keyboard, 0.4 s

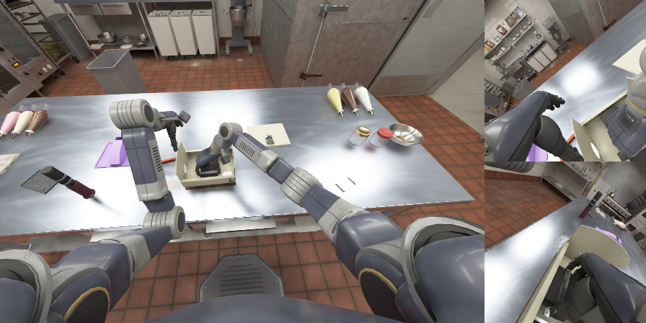R -149 611 388, 1 100 -8, -99 0 -12, 49, tips 15 3 125, 15 90 126, 6 45 63, -10 43 56, -22 42 51. L -242 431 438, 0 100 9, 7 9 -99, 96, tips 15 12 123, 21 -106 124, 4 -106 125, -13 -107 122, -28 -104 102. Base. Camera 671, 0 80 59, 100 0 0

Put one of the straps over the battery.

R> f4 x15
